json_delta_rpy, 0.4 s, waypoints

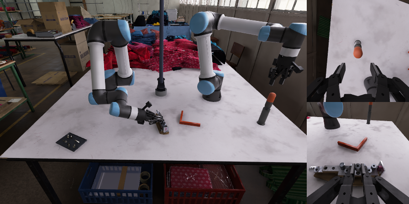R 454 -22 70, -24 88 -42, 96 27 0, 14. L 394 647 295, 0 0 -100, 26 -97 0, 60. Camera 1267 -17 686, -85 -3 -52, -3 100 -1

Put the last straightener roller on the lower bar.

{"right": {"position": {"x": -0.3, "y": 0.1, "z": -10.9}, "rotation": {"roll": 0.0, "pitch": 0.1, "yaw": 0.0}, "grip": 0.15}}
